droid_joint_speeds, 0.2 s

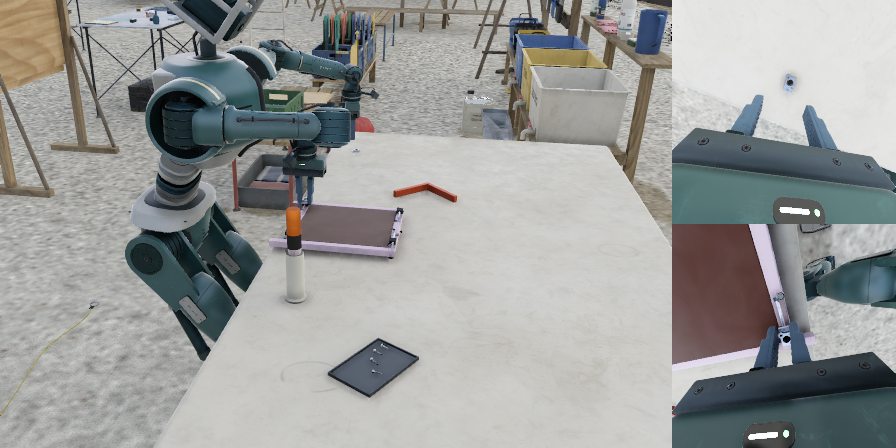R joints 89 -10 -105 106 -96 76 29, 235 114 51, 0 0 -100, -100 2 0, 17. L joints 65 96 -84 67 -80 74 -17, 277 704 65, 0 0 -100, 24 -97 0, 56. Torso joints 331. Base. Camera 589 -1559 738, -14 90 -41, 99 16 1

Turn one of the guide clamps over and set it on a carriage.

[-0.01, 0.01, -0.01, 0.00, -0.01, -0.01, -0.01, 1.00, 0.00, 0.00, 0.00, 0.00, 0.00, 0.00, 0.00, 0.49, 0.000, 0.000, 0.000, 0.00]
